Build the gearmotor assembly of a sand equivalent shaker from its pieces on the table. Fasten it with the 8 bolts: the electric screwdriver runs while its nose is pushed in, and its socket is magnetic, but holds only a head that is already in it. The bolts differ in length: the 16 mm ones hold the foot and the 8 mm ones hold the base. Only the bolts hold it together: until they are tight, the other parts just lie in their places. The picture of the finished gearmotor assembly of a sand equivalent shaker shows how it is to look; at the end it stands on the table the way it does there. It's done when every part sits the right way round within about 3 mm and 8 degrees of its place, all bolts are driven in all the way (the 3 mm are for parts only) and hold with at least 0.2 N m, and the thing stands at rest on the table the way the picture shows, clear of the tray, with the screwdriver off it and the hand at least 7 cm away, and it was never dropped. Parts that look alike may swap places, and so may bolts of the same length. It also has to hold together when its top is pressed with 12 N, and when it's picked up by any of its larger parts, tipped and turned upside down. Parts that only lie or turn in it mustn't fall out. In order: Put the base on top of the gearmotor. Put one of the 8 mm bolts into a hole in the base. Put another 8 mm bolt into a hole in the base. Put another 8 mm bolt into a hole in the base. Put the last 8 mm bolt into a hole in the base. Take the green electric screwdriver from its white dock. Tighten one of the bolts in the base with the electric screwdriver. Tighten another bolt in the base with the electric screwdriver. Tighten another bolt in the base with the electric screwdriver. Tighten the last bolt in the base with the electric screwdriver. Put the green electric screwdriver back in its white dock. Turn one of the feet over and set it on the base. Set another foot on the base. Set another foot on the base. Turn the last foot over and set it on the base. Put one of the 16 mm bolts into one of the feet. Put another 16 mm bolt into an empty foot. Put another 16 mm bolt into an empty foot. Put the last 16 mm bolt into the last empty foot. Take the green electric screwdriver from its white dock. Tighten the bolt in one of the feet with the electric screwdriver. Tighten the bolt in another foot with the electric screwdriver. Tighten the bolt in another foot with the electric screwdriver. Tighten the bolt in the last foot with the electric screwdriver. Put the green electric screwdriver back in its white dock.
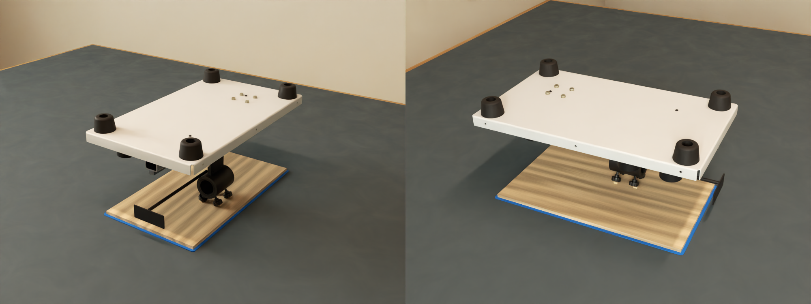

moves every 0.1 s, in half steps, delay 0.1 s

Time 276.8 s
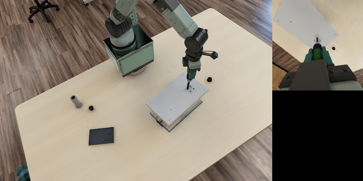C556 R541704403500600500495500600031e488599444

hold
hold
R500508500
hold
hold
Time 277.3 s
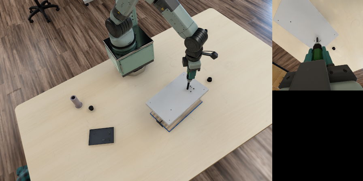C556 R541705403500600500495500600031e488599444

R498508502
hold
hold
R500508500
R500510500
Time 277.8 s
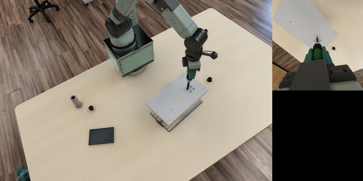C556 R541705403501600500495500600031e487599444

hold
hold
hold
hold
hold
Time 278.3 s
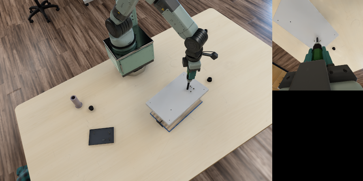C556 R541705403500600500495500600031e488600444

hold
hold
hold
R498508502
hold
